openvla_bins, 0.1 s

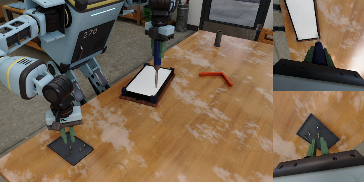R -240 169 836, 0 83 55, -96 15 -23, 15. L 88 -153 963, 0 84 54, 72 38 -59, 30. Base. Camera 645, 0 -84 -55

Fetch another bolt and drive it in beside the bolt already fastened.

127 132 132 126 134 132 34 128 128 128 128 128 128 0 128 128 128
